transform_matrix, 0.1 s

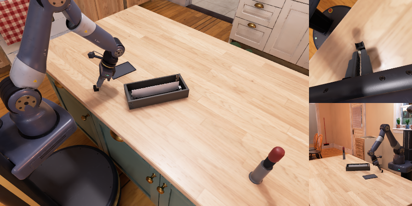R 384 -36 43, -34 34 -87, 71 70 0, 6. Base. Camera -132 -682 748, 58 35 -74, 53 -85 0
matrix: -0.613 0.712 -0.342 0.384 0.624 0.702 0.343 -0.036 0.484 -0.003 -0.875 0.043; gripper: 0.006
base: 0.000 0.000 0.000

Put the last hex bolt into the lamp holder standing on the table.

matrix: -0.613 0.712 -0.341 0.384 0.624 0.702 0.343 -0.036 0.484 -0.002 -0.875 0.038
